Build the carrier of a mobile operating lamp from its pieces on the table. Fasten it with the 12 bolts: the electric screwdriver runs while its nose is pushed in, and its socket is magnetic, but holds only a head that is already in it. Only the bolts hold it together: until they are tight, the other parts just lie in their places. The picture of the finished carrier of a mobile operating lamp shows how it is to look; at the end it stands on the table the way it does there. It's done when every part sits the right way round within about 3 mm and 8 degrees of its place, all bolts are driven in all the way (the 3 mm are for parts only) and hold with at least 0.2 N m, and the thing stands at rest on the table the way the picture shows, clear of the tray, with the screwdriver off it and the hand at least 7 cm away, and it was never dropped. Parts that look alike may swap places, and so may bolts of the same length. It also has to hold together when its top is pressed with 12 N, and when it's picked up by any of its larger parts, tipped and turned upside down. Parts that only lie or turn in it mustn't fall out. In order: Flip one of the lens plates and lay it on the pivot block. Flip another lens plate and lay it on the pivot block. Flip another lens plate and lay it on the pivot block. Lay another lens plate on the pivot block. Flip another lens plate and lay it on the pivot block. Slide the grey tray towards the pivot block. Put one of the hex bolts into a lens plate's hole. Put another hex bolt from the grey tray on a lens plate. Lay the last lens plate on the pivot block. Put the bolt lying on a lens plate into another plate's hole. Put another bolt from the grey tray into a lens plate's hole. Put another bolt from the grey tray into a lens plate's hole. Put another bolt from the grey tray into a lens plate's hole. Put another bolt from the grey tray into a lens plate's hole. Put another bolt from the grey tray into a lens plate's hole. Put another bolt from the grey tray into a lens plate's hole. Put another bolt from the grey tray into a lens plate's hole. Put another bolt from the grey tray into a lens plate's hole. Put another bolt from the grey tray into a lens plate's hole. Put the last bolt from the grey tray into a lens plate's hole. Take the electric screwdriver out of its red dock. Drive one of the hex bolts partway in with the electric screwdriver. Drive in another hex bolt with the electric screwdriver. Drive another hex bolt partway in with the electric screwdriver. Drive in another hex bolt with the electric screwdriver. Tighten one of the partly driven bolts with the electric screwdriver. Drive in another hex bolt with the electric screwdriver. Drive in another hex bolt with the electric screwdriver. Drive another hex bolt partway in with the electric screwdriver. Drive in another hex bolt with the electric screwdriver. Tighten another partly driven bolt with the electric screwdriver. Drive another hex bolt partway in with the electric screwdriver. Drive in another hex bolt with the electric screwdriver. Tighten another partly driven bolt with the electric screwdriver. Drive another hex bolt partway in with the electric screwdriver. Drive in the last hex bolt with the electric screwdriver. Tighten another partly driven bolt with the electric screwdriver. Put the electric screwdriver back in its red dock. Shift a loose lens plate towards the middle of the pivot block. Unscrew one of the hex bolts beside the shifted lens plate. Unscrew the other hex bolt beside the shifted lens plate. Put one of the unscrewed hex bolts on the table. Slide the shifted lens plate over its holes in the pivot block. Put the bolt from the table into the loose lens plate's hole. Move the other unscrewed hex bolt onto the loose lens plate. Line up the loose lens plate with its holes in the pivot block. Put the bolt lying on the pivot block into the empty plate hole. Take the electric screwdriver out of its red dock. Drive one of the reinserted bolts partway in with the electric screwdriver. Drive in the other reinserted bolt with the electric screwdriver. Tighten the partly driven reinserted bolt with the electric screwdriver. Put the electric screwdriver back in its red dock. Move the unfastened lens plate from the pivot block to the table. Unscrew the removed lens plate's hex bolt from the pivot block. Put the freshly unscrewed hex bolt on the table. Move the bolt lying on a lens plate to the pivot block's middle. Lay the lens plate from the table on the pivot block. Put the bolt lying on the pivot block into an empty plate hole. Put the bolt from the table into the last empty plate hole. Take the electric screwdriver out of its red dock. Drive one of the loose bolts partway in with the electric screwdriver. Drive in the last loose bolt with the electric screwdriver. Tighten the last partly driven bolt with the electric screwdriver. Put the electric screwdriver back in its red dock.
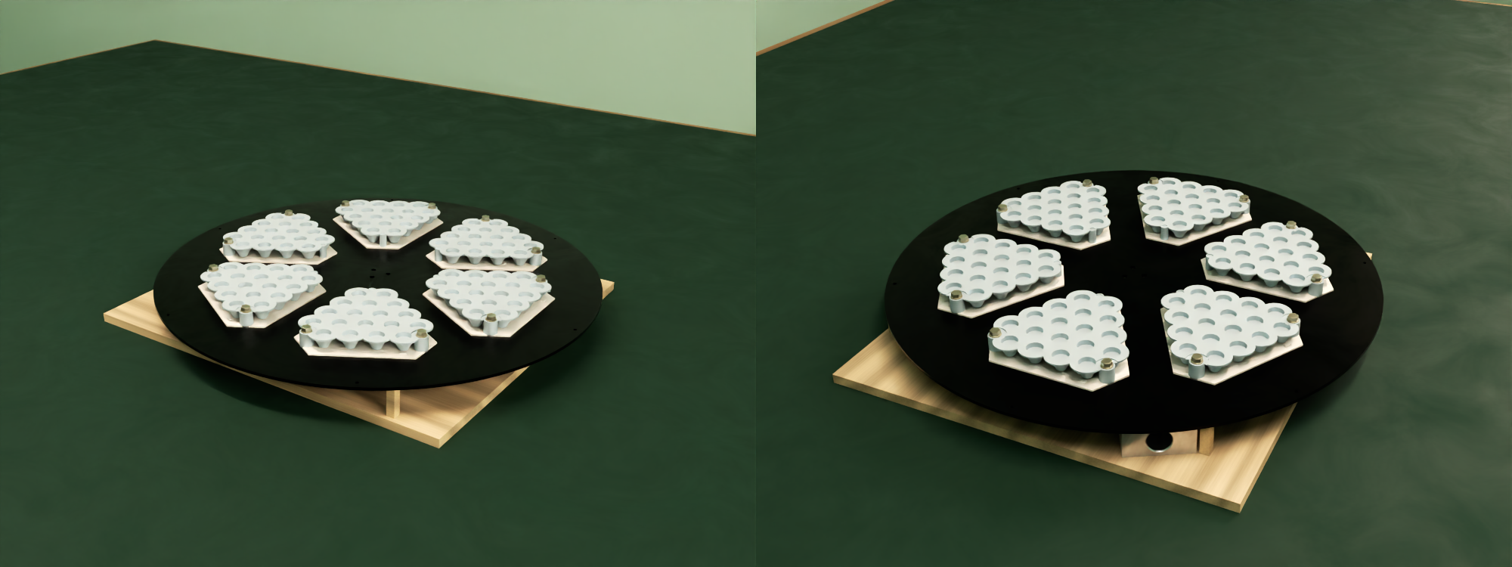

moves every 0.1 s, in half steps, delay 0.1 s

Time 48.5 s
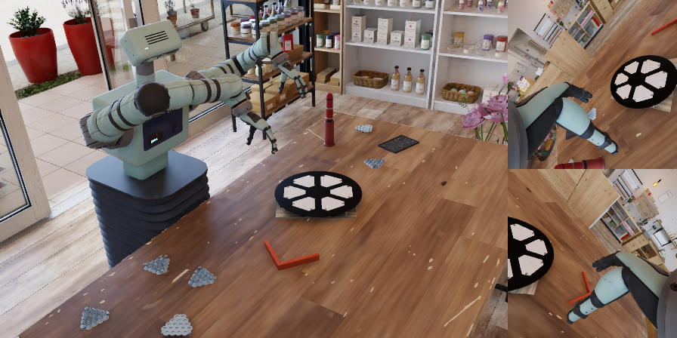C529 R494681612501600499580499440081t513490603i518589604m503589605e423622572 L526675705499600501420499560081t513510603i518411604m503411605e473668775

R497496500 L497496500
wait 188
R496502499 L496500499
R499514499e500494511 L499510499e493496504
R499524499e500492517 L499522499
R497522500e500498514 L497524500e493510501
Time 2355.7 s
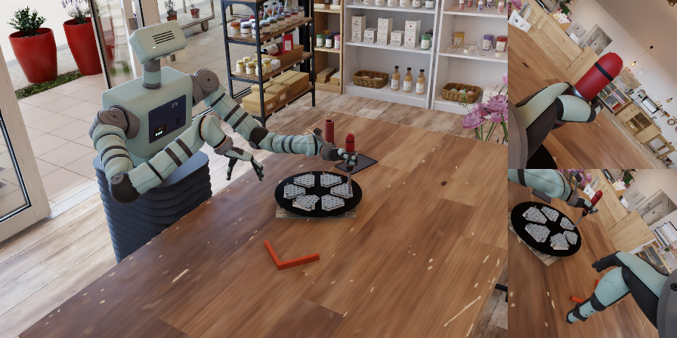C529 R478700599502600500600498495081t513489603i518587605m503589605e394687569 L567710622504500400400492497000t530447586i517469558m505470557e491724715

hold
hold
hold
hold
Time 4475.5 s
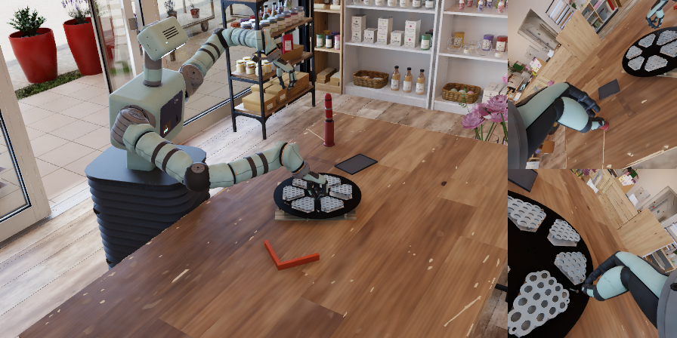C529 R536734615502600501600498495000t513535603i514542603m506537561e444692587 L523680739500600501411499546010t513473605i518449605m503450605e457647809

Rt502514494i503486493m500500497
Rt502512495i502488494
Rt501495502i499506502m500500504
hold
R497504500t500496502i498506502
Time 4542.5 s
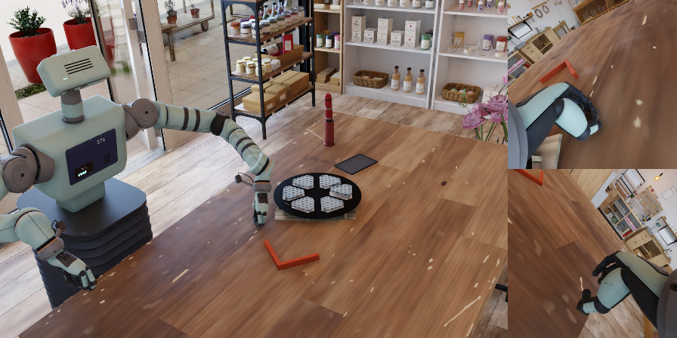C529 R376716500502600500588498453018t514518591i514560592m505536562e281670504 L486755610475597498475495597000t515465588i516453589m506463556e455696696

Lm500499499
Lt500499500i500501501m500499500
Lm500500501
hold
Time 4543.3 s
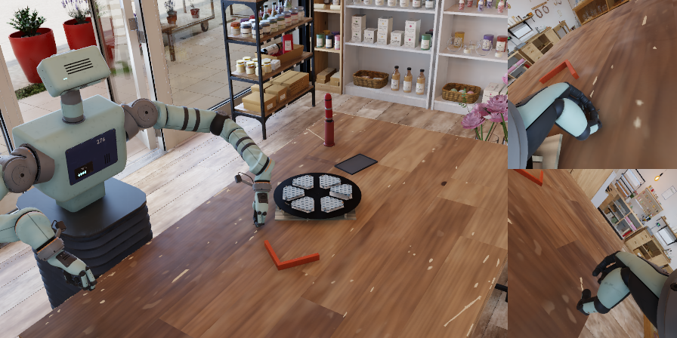C529 R376716500502600500588498453018t514518591i514560592m505536562e281670504 L486755610475597498475496597000t515465589i516454590m506463556e455696696

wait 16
L499498501
L499494501
L497488503501500499500m500500499
L497482503501500496500
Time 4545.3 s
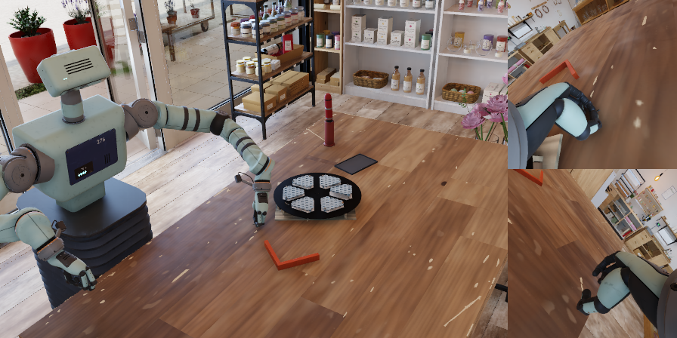C529 R377716500502600500588498453018t514518591i514560592m505536562e281670504 L486754610475597498475495597000t515465589i516454591m506463556e455695696

L499480501503500489500
L501484501504502484500t500499500i500501500
L501486501506502483500m500500501
L501488499506502483500
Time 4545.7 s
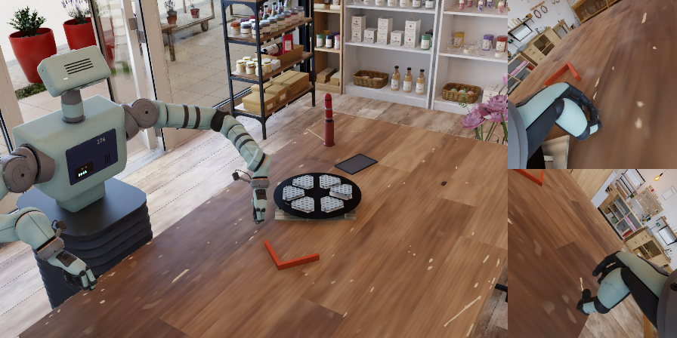C529 R376716500502600500588498453018t514518591i514560592m505536562e281670504 L486751610484599501476495597000t515465589i516454591m506463555e455692697

L501488499506502483500
L501486499506502483500m500500501
L500486500506502483500
L501488501506502483500
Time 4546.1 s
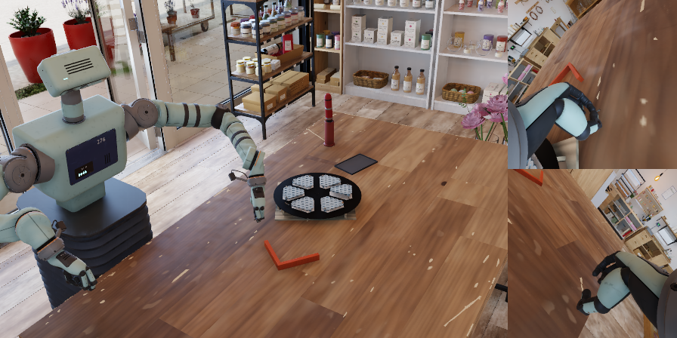C529 R377716500502600500588498453018t514518591i514560592m505536562e281670504 L487749609497600506476493597000t515465589i516454591m506463556e456690698

L501488501506502483500
L501488501506502483500
L500488503506502483500
L499488501506502483500
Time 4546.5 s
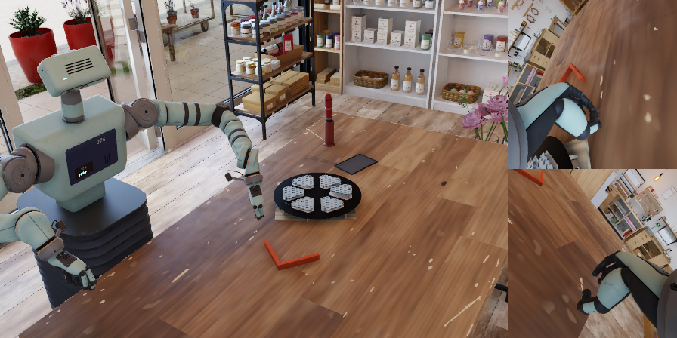C529 R377716500502600500588498453018t514518591i514560592m505536562e281670504 L488747610510599511477492597000t515465589i516454591m506463556e456688698

L500490500506502483500m500500501
L500490500506502480500
L500488500506502480500
L501490501506502483500
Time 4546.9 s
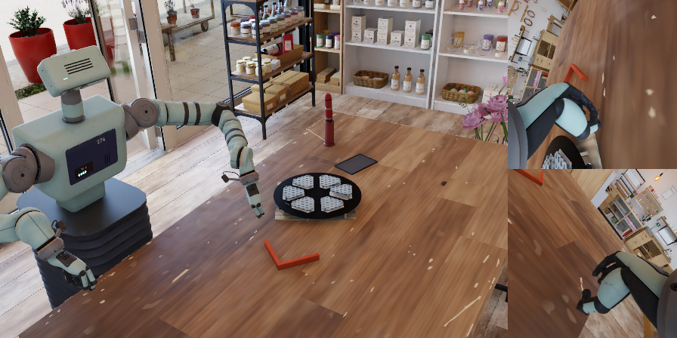C529 R377716500502600500588498453018t514518591i514560592m505536562e281670504 L489745610524596515477491597000t515465589i516454591m506463557e456688698

L501490501506502483500
L503488500506502483500
L501488499506502483500
L500490500506502483500
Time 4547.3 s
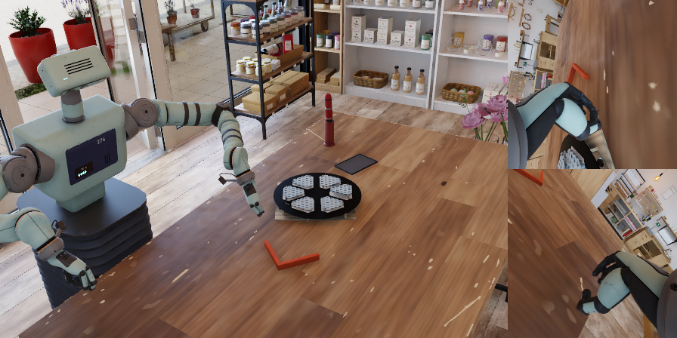C529 R377716500502600500588498453018t514518591i514560592m505536562e281670504 L490742610537591519477489597000t515465589i516454591m506463557e456689697

L500490500504500482500
L500490503506500480500
L500490503507502482500
L501490501506502483500
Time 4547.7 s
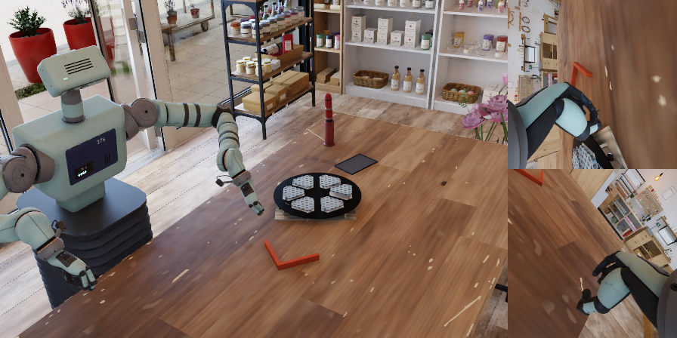C529 R376716500502600500588498453018t514518591i514560592m505536562e281670504 L490741610549584523476488596000t515465589i516454591m506463557e456691697

L501490501506502483500
L501492501506502483500
L501492501506502483500
L501490501507502482500
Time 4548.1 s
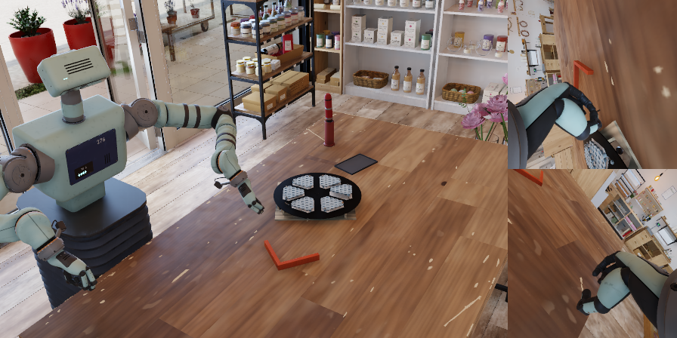C529 R376716500502600500588498453018t514518591i514560592m505536562e281670504 L491739610560576525476487596000t515465589i516454591m506463557e456692696

L501488501506502480500
L501488501504502482500
L503490503506502483500
L503490503506502483500
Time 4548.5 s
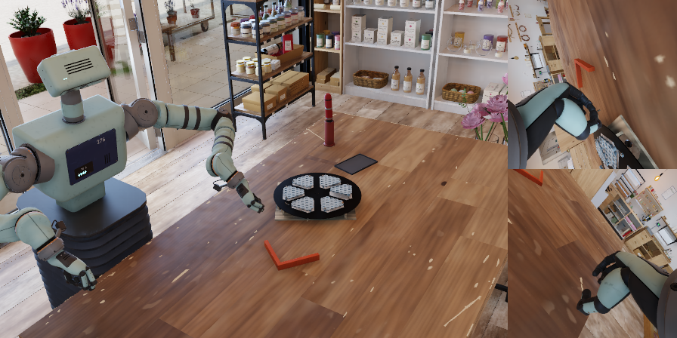C529 R376716500502600500588498453018t514518591i514560592m505536562e281670504 L492737610570566528476486596000t515465589i516454591m506463557e456694695

L501490501506502483500
L501492501506502483500
L503492503506502483500
L506492503506500483500
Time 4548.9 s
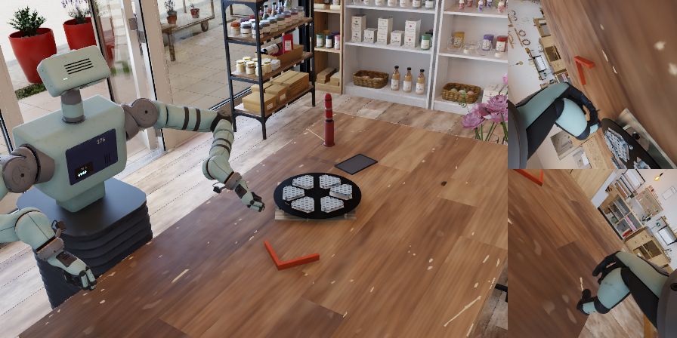C529 R376716500502600500588498453018t514518591i514560592m505536562e281670504 L493735610579555529475484596000t515465589i516454591m506463557e455696694

L517490503504498487500
L528488503501494493500
L535486505500492497500
L538486505500490500500
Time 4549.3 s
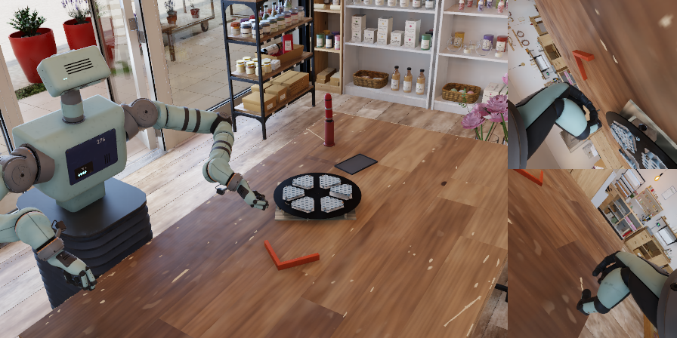C529 R376716500502600500588498453018t514518591i514560592m505536562e281670504 L498733610582548533471484594000t515465589i516454591m506463557e456696693

L540486503500490500500
L541486505500490500500
L541486505500490500500
L541490505499490499500
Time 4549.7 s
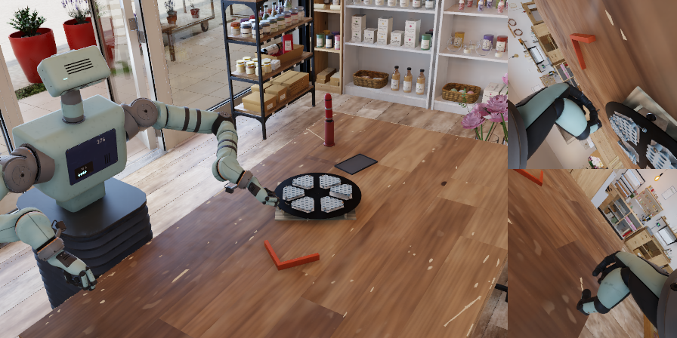C529 R377716500502600500588498453018t514518591i514560592m505536562e281670504 L507731611579548539464483592000t515465589i516454591m506463557e458695690

L542494506499492499500
L541496508500492500500
L541496505500490500500e509494480
L542496503500490500500
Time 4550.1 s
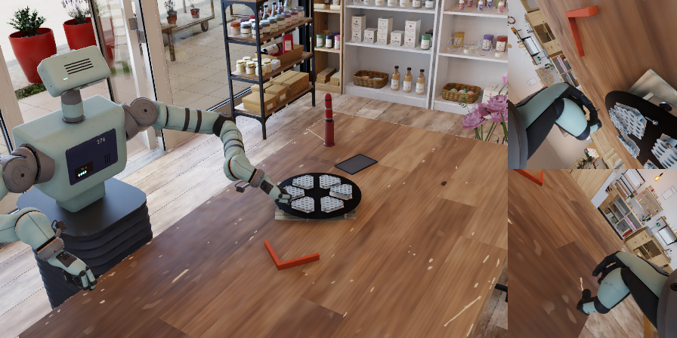C529 R377716500502600500588498453018t514518591i514560592m505536562e281670504 L517730613576548545457484589000t515465589i516454591m506463557e459694686

L542498503500490500500
L542498503500490500500
L541498505499490499500
L538500505499492499500
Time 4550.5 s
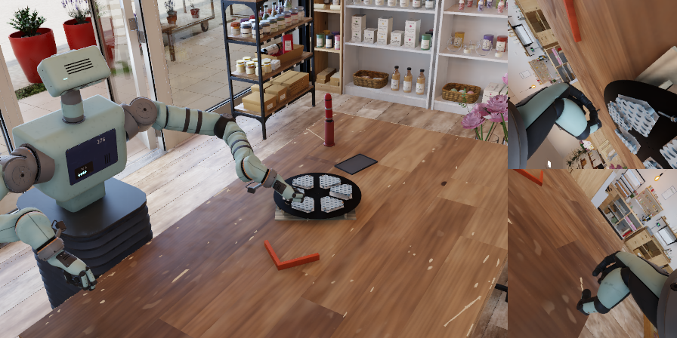C529 R377716500502600500588498453018t514518591i514560592m505536562e281670504 L527730613571548551450483585000t515465589i516454591m506463557e460695681

L530508505501494499500
L516522502500496500500
L507530501
L501532501
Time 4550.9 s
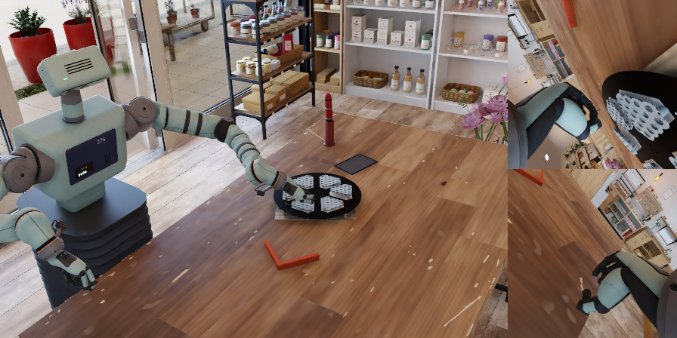C529 R377716500502600500588498453018t514518591i514560592m505536562e281670504 L533734614569548554447483583000t515464589i516454591m506463557e460697678

L500526503
L500516503
L499508501
hold
